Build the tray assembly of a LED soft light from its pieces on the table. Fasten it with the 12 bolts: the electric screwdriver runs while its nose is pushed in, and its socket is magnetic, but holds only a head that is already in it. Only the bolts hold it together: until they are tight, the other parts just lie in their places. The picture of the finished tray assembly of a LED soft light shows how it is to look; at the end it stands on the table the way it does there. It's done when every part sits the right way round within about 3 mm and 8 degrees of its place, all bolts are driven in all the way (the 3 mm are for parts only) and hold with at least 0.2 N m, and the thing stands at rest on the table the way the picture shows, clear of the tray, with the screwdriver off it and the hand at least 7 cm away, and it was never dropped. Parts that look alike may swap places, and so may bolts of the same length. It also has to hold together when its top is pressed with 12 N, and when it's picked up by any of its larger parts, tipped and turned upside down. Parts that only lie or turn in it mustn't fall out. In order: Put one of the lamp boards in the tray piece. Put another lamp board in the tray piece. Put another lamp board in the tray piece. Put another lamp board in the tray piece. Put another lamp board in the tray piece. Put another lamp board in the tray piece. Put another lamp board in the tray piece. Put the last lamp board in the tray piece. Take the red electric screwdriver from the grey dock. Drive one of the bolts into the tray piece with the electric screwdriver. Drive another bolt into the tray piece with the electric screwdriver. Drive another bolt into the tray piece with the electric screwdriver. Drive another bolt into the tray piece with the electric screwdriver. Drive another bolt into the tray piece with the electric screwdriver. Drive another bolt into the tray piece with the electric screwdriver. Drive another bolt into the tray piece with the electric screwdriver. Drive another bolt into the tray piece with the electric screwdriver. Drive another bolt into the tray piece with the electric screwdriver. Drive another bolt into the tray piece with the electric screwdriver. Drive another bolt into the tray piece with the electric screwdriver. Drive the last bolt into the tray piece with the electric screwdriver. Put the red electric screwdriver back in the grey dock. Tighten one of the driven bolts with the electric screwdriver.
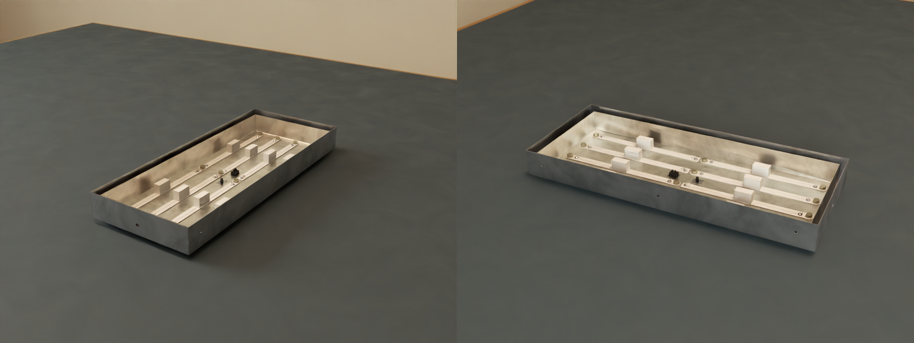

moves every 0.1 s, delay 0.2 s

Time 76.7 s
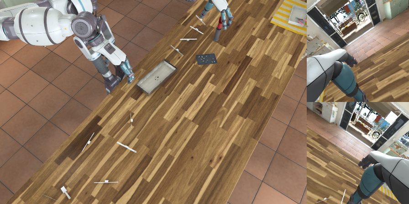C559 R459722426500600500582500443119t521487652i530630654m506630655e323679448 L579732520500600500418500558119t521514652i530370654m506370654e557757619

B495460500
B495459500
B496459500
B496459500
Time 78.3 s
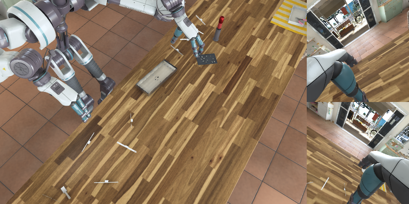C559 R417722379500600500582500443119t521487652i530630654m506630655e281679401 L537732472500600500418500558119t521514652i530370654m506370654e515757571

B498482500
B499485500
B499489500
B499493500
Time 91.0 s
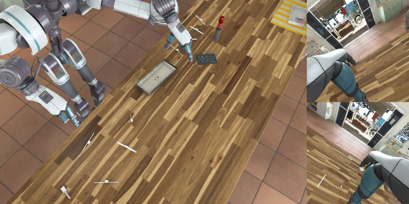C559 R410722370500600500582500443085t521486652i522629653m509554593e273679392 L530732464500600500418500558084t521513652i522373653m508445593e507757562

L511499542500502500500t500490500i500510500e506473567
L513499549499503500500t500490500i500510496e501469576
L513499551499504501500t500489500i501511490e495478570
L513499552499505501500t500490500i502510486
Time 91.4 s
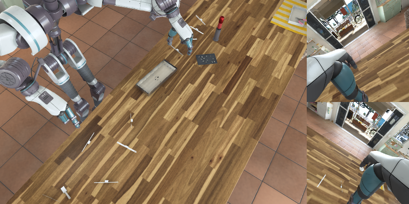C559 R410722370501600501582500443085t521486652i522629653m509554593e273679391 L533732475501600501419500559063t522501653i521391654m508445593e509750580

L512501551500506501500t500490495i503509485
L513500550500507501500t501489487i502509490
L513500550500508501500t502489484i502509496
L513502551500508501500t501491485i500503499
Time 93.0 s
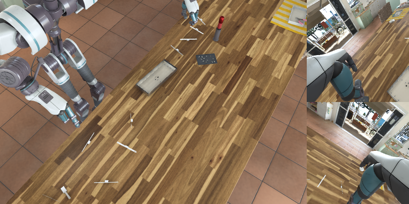C559 R409722370501600500582500443085t521486652i522629653m509554593e273679392 L550759549500600500449500586017t524468633i525415635m508446593e474734660

L502551509500504500500
L501548505500503500500
L501543503500502500500
L502535501
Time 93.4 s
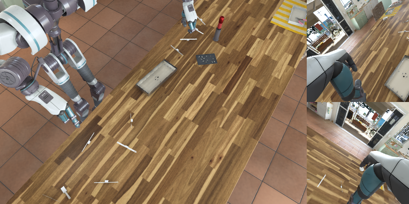C559 R409722370500600500582500443085t521486652i522629653m509554593e273679392 L551780554500600500456500590018t524468634i525415635m508446593e470728664

L502527501
L501517500
L500509500
L499503500
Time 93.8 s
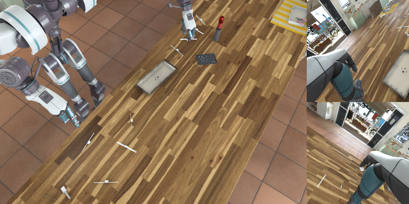C559 R410722370500600500582500443085t521486652i522629653m509554593e273679392 L552795555500600500458500591018t524468634i525415635m508446593e470731664

hold
L500500500
hold
hold
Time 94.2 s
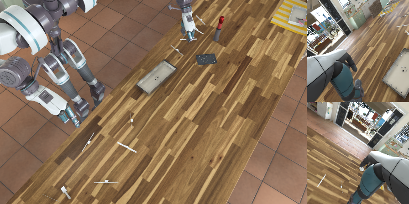C559 R409722370500600500582500443085t521486652i522629653m509554593e273679392 L552798555500600500458500591018t524468634i525415635m508446593e470731664

R500500499
R498501495501500500500
R495503490502501500500
R492506483503501499500e495513498
R489508477504501499500
R487511472505501499500e492520497
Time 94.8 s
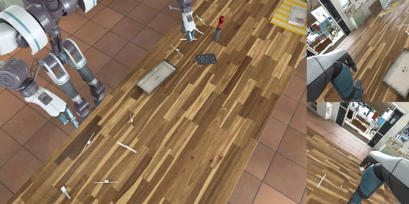C559 R409723368500600502582501442085t521486652i522629653m509554593e273680391 L552798555500600500458500591018t524468634i525415635m508446593e470732664

R485514467506501499500e492523496
R483520464507501498500e492527495
R482526462507500498500e493533494
R482531460508499498500e495535494
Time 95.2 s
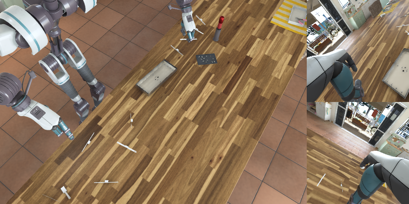C559 R404727358502600509581503442085t521486652i522629653m509554593e269689390 L552797555500600500458500591018t524468634i525415635m508446593e470731664

R482539460509499498500e499539492
R484543461510498497500
R486549464510497497500
R489559467510496497500
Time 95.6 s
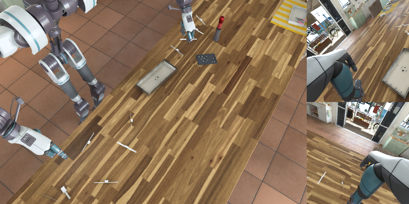C559 R396740342506598521582508443085t521486652i522629653m509554593e267705387 L552798555500600500458500591018t524468634i525415635m508446593e470731664

R495561471509495497500e513547490
R501565475509494497500e519550489
R507569480509493496500
R513563482508491494500e528542490
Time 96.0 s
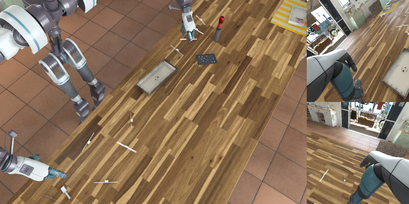C559 R392762328509593536585511449085t521486652i522629653m509554593e270723383 L552797555500600500458500591018t524468634i525415635m508446593e470731664

R518565486507489493500e536542490
R524574495506489496500e540540491
R526572500505490497500e540536491
R530563504503490497500e540531491
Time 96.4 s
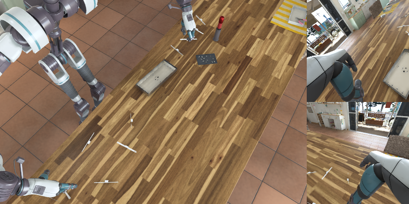C559 R397788322510587548592510461085t521486652i522629653m509554593e282741378 L552795555501600500458501591018t524468634i525415635m508446593e470730664

R531551504501490496500e540523492
R531546506500490497500e542519493
R531542507500490497500e541517494
R531535507499491497500e539513495
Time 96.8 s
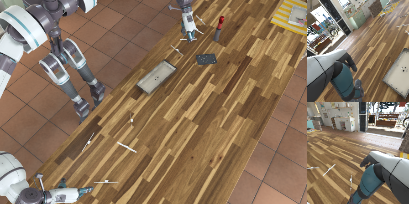C559 R408815323507584554597507476085t521486652i522629653m509554593e299754375 L552798555500600500458500591018t524468634i525415635m508446593e470731664

R529531507498491498500e537509497
R526523505497492498500e534505498
R523520505497493498500e531504498
R520517504497494498500
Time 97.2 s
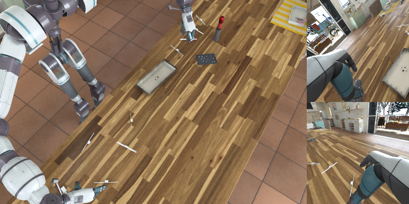C559 R421830326503584554599503490085t521486652i522629653m509554593e316760373 L552797555500600500458500591018t524468634i525415635m508446593e470731664

R517511503498495499500e522501499
R513508502498496499500
R509505500498497499500
R506504501
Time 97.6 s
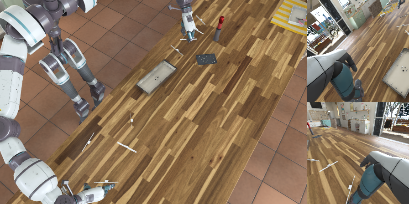C559 R429837328500585552600501500085t521486652i522629653m509554593e328762373 L552798555500600500458500591018t524468634i525415635m508446593e470732664

R503501500499499500500e503497499
hold
hold
hold
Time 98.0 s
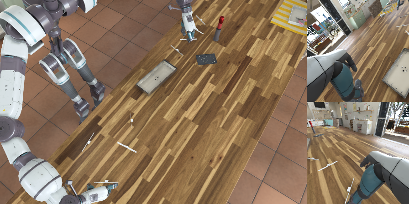C559 R432839328499586550600500503085t521486652i522629653m509554593e332762372 L552798555500600500458500591018t524468634i525415635m508446593e470732664

hold
R500502500t500502501i499490502
R500507501t500506501i500487502
R500516501t500509501i500486501
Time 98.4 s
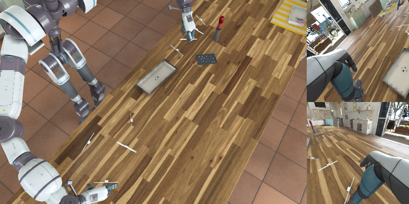C559 R432839328499587550600500503085t521486652i522629653m509554593e332762372 L552798555500600500458500591018t524468634i525415635m508446593e470731664

R500530500t500511501i500488500
R500539500t500511501i500489500
R499538501i500489497
R500527500t500504498i501490491
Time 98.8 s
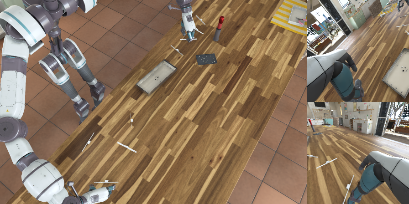C559 R432848328499586550600500503065t522497655i522611654m509554593e335765373 L552798555500600500458500591018t524468634i525415635m508446593e470731664

R500516500t500506499i502490486
R500508500t500509499i503491484
R500503499t500509498i502491489
Rt500510492i501491495
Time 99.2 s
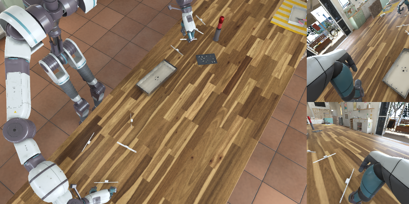C559 R432858328499586550600500503049t522505653i523596643m509554593e341771376 L552798555500600500458500591018t524468634i525415635m508446593e470731664

Rt502511485i500497499
Rt502511482i500496500
Rt501510487
Rt500509494
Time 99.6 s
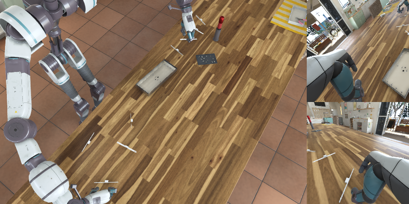C559 R432858328499587550600500503031t523520642i525587635m509554593e342772377 L552798555500600500458500591018t524468634i525415635m508446593e470731664

Rt500500502i500497500m500500499
Rt501506501i502490497m500500497
Rt502516494i503483493m500499496
Rt502521491i503483492m500500496
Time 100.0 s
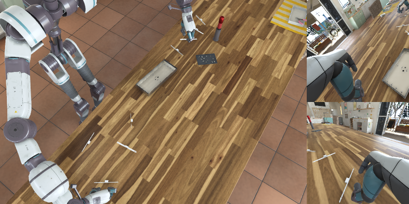C559 R432858328499587550600500503021t524527635i525584635m509555593e342772377 L552798555500600500458500591018t524468634i525415635m508446593e470731664

Rt499499499i498509503m500500502
hold
Rt499488505
Rt500495502
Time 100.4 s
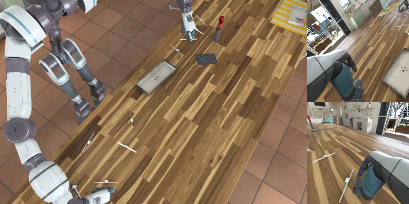C559 R432858328499587550600500503004t525540630i527575632m509554590e342772377 L552798555500600500458500591018t524468634i525415635m508446593e470731664

Rm500500501
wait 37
R500501502
R500503507e493498499
R500505512
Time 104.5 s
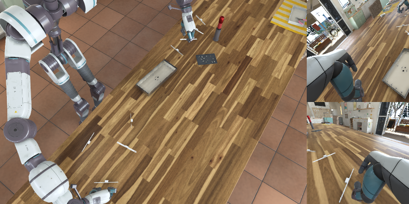C559 R432858328499587550600500503017t524532633i525585635m509554593e342772377 L552798555500600500458500591018t524468634i525415635m508446593e470731664

R500506517
R500508520
R500508521
R500507520
